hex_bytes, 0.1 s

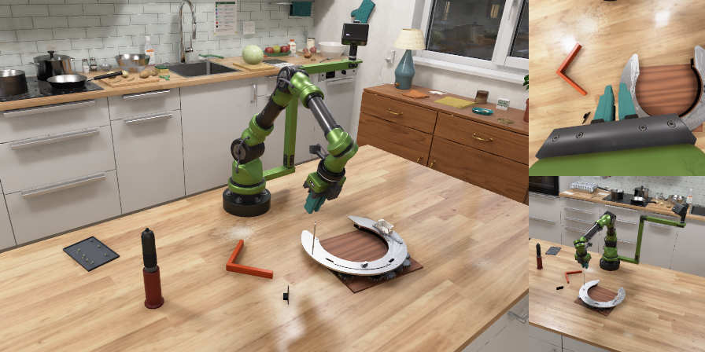R 147 566 1034, -23 92 33, 82 0 57, 12. Camera 747, 1 42 91, 100 -3 0

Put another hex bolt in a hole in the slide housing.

82B6EB8127A87E38C4DF1
